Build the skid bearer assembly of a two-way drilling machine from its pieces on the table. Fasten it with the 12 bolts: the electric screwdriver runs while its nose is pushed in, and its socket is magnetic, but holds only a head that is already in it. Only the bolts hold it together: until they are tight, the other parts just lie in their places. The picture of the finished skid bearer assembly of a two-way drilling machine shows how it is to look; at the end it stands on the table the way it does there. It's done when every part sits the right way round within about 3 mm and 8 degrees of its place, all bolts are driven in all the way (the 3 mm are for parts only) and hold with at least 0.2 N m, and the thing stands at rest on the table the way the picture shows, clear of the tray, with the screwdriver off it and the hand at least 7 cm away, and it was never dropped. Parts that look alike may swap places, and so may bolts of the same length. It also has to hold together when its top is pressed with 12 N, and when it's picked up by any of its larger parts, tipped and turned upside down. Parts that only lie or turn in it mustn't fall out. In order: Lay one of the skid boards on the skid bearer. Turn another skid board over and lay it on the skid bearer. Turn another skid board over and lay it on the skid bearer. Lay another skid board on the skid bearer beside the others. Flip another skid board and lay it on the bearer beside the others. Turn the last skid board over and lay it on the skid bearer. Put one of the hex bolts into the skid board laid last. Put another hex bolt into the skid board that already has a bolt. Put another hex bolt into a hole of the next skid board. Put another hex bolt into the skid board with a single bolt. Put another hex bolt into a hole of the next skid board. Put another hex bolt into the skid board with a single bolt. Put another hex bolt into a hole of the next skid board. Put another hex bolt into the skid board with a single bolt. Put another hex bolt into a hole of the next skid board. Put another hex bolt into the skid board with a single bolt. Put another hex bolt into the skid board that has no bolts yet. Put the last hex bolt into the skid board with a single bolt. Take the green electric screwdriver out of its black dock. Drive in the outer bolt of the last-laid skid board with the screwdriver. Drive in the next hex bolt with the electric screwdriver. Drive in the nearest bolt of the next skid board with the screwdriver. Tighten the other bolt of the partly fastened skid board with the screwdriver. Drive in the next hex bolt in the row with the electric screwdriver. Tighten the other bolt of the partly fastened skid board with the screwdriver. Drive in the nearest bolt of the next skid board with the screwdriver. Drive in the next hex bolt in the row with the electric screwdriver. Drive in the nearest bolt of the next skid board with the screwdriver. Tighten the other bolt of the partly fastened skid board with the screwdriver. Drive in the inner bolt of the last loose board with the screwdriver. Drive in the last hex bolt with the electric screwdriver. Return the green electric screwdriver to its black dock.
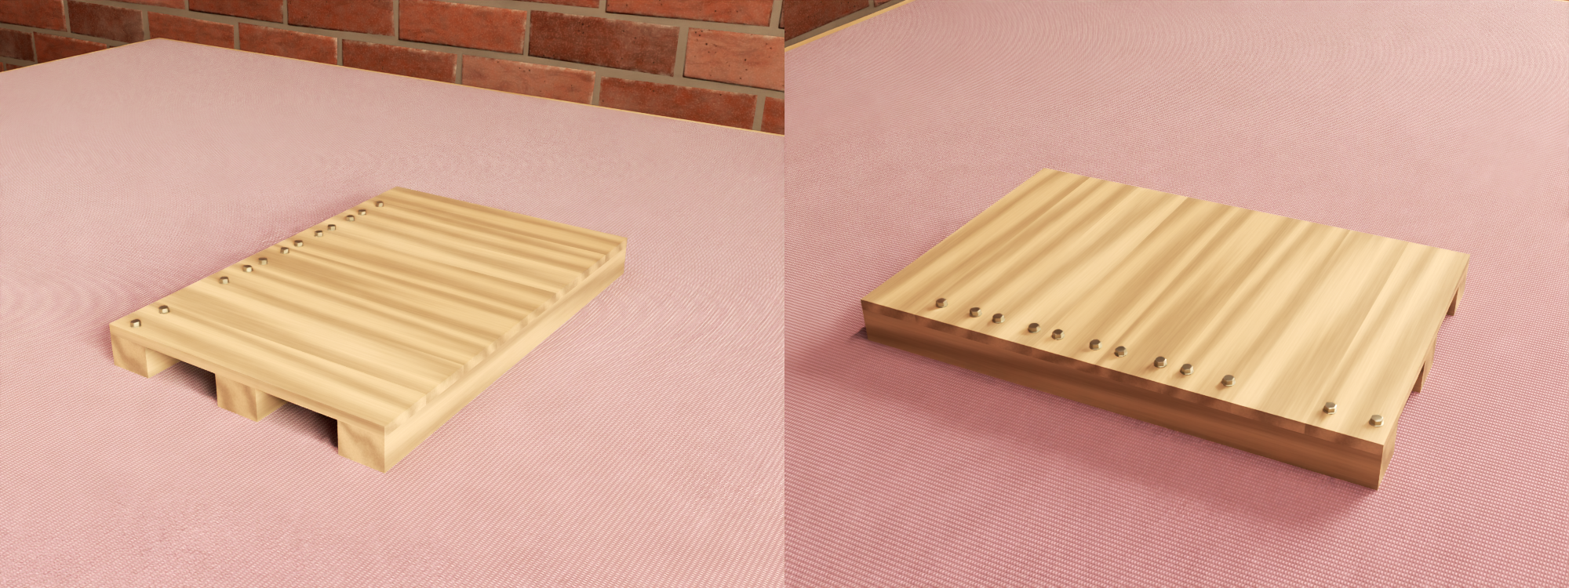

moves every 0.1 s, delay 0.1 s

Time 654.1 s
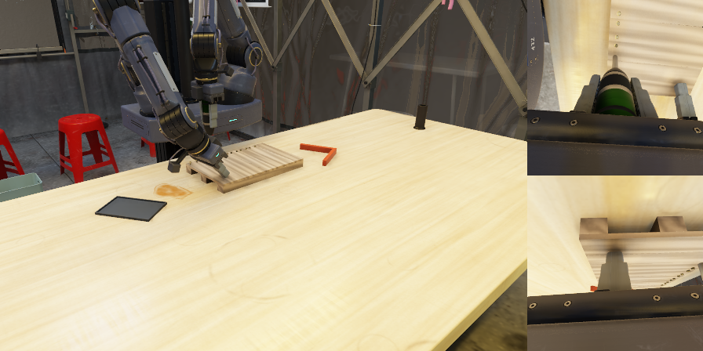C523 R469612509544579543429500571000e409499507 L454586546500600500563500423038e452473602

L501496501
L500492501
L499490501
L497488499
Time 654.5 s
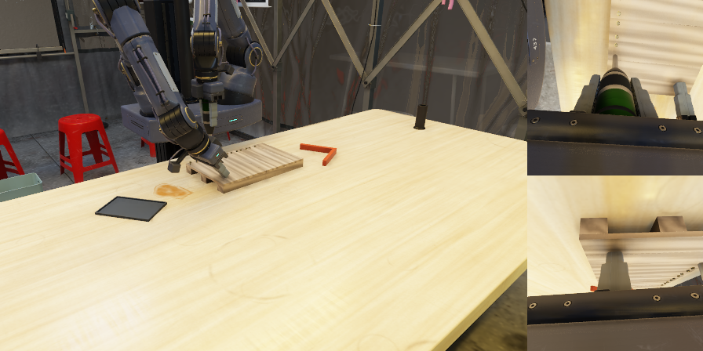C523 R469612509544579544429500571000e409499507 L454585546499600500563501423038e452472603

L494492496
L490496493
L487498491
L485499489
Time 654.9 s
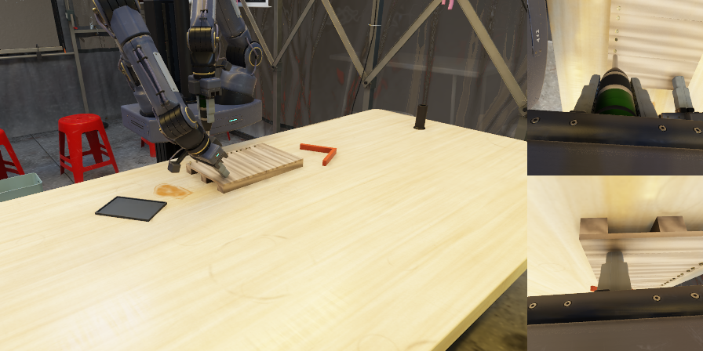C523 R469612509544579544429500571000e409499507 L452582544500600500563500423038e451472604

L485499489
L487499489499500500500
L490500492
L493501495
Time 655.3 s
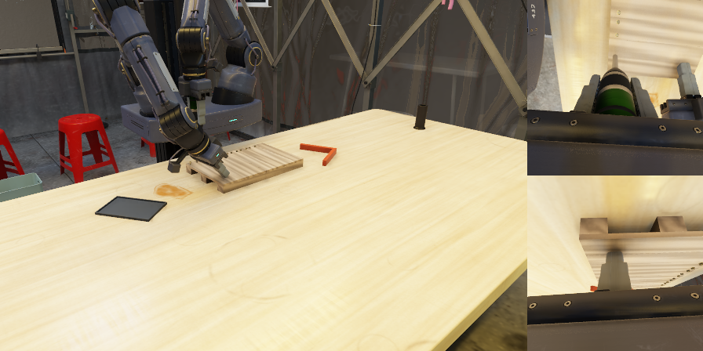C523 R469612509544579544429500571000e409499507 L445582539500600500563500423038e448475601

L496501498
L499500500
hold
hold
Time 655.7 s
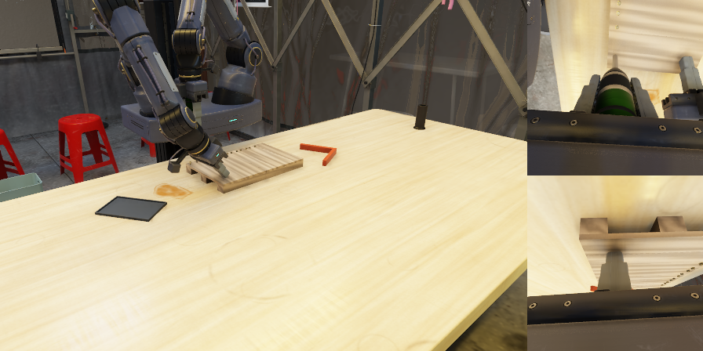C523 R469612509544579544429500571000e409499507 L443582537500600499563500423038e446476600

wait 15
L500499501
L500501501
L500504502
L500505502
L500507501
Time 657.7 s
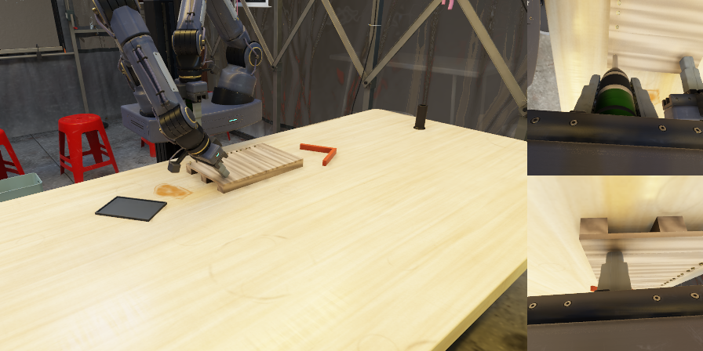C523 R469612509544579543429500571000e409499507 L443583537500600500563500423038e446476600

L500506501
hold
hold
hold
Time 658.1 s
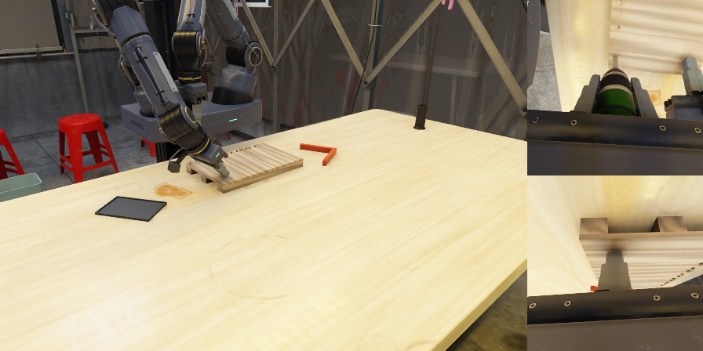C523 R469612509544579543429500571000e409499507 L443584537499600501563501423038e446477599

L500505501
hold
L500505501
L500504501
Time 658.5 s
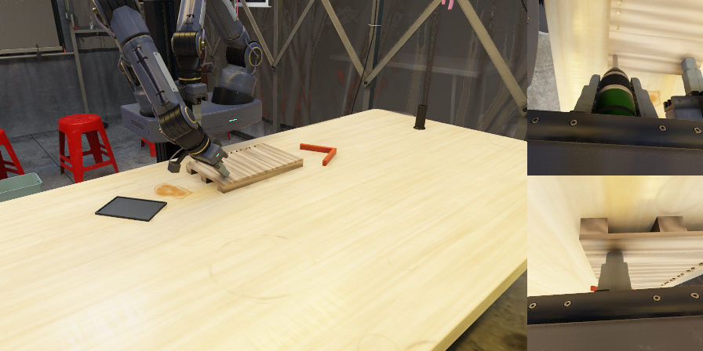C523 R469612509544579543429500571000e409499507 L443584537500600500563500423038e446477599

L500504501
L500505501
hold
L500505501
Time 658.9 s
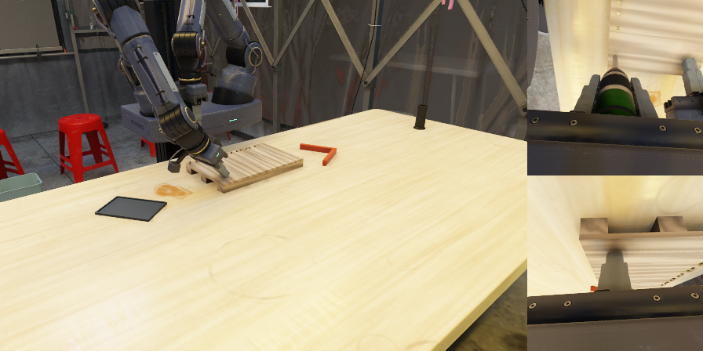C523 R469612509544579543429500571000e409499507 L443585537500600500563500423038e446477599

hold
L500506501
hold
hold
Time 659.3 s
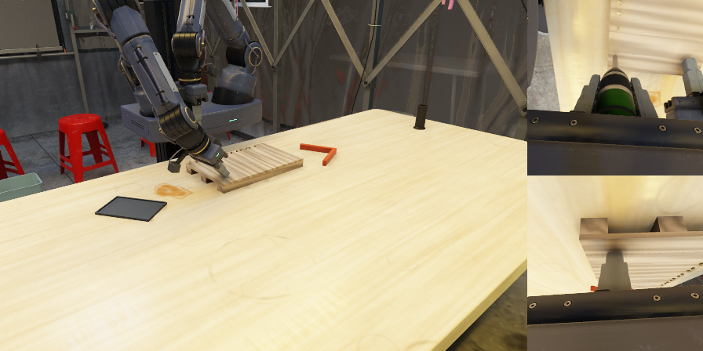C523 R469612509544579543429500571000e409499507 L443585537500600500563500423038e446477598

L500505501
hold
hold
L500505501
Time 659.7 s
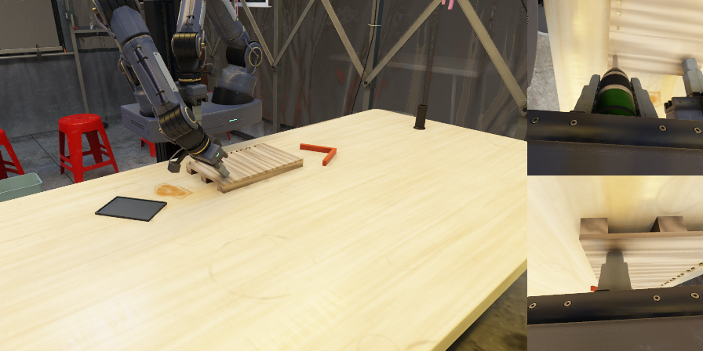C523 R469612509544579543429500571000e409499507 L443585537500600500563500423038e446477598

hold
L500505501
L500506501
hold
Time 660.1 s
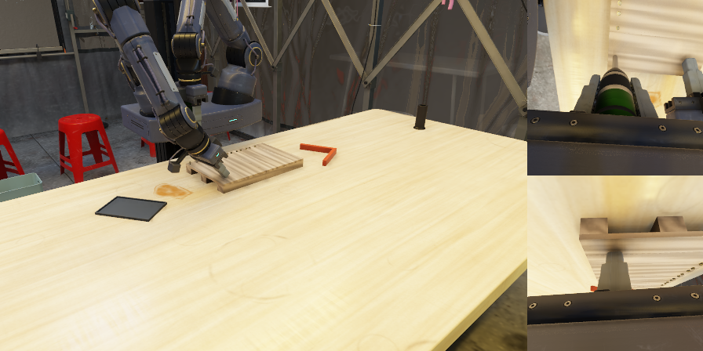C523 R469612509544579543429500571000e409499507 L443585537500600500563500423038e446477598

hold
L500505501
hold
hold
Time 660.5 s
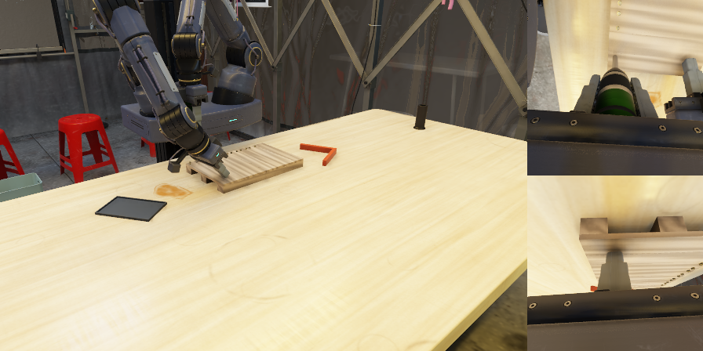C523 R469612509544579543429500571000e409499507 L443585537500600500563500423038e446477598

L500505501
hold
L500506501
hold
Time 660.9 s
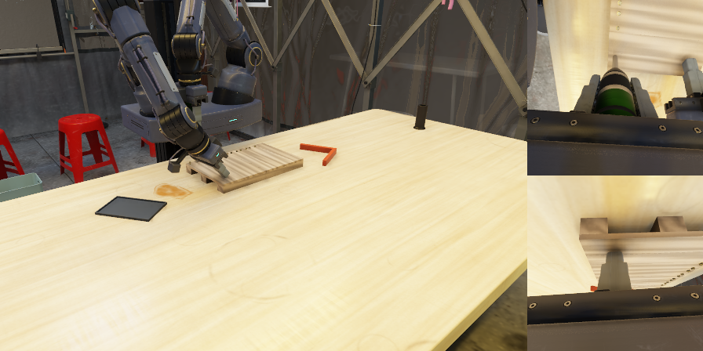C523 R469612509544579543429500571000e409499507 L443585537500600500563500423038e446477598

hold
hold
hold
hold
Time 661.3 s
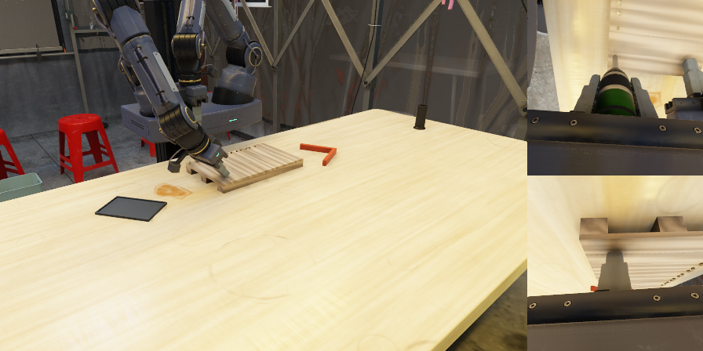C523 R469612509544579543429500571000e409499507 L443586537500600500563500423038e446478598

hold
hold
hold
L500505501
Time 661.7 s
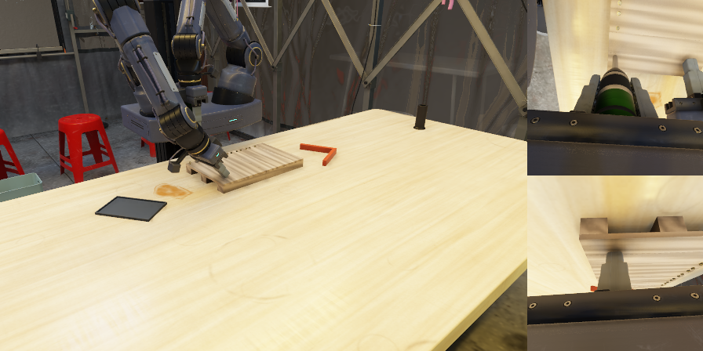C523 R469612509544579543429500571000e409499507 L443586537500600500563500423038e446478598

L500506501
hold
hold
hold
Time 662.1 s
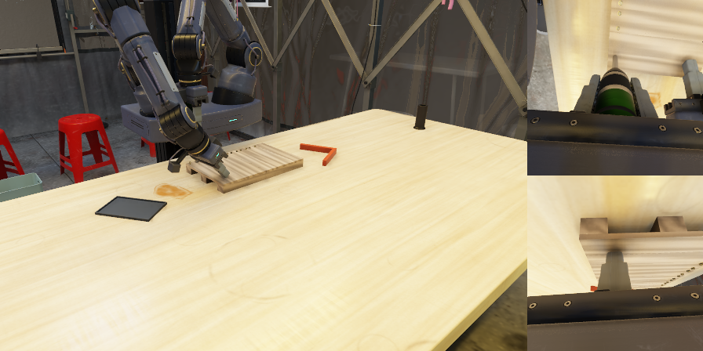C523 R469612509544579543429500571000e409499507 L443586537500600500564500423038e445478598

hold
hold
Le505500496
hold
hold
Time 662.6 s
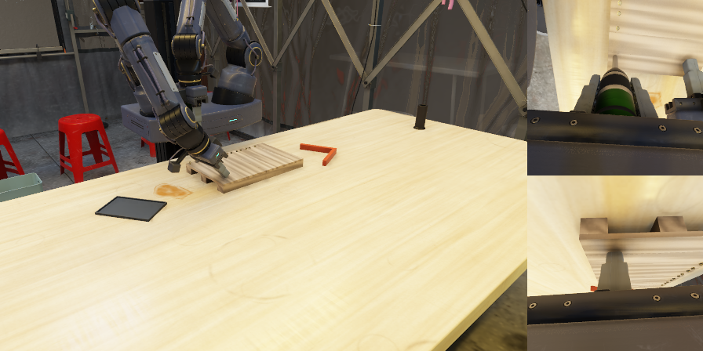C523 R469612509544579543429500571000e409499507 L443586537500600500563500423038e446477598

hold
hold
hold
hold
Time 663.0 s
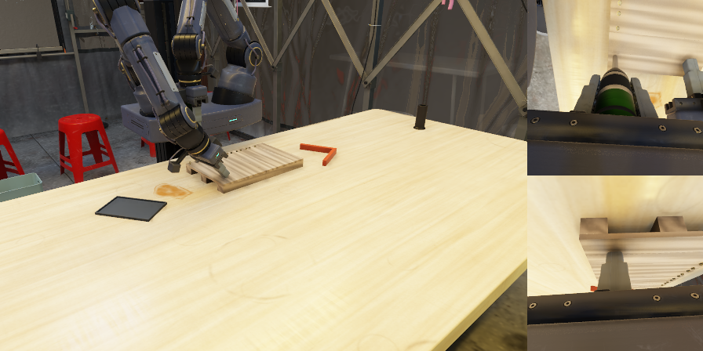C523 R469612509544579543429500571000e409499507 L443586537500600500563500423038e447477598

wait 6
L500505501
L500504501
L501502501
L501498501
L500493501
L499491500
